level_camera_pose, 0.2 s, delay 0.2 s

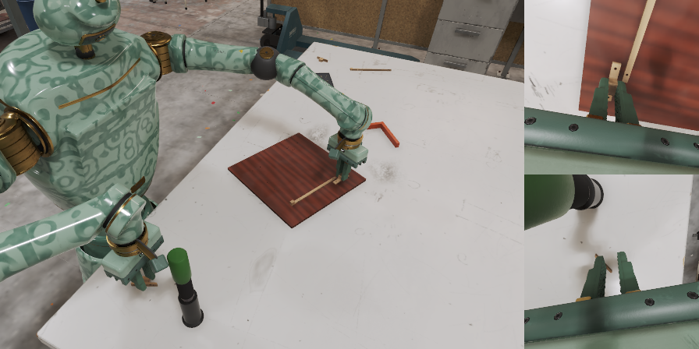R -237 670 411, 0 100 -1, -44 0 -90, 18. L 245 757 825, 0 100 0, -62 0 78, 11. Base. Camera 792, 0 68 74, 100 0 0
R441668353500600499456500410018 L561689456500600500438500578011 B500500500

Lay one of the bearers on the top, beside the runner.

L561691456500600500438500578000
